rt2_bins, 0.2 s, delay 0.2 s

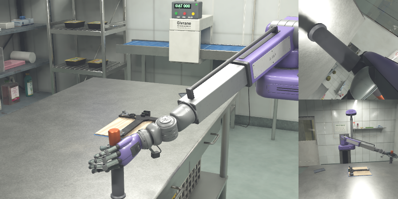R 518 776 122, 97 18 -17, -22 95 -22, 91, tips 15 -6 122, 21 100 120, 4 101 123, -12 101 119, -28 97 100. Base. Camera -70 1789 652, 37 -89 -28, -92 -38 -1

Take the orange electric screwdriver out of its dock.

0 128 128 128 128 128 128 118 135 148 130 128 97 126 128 109 127 128 118 130 128 126 130 128 128 128
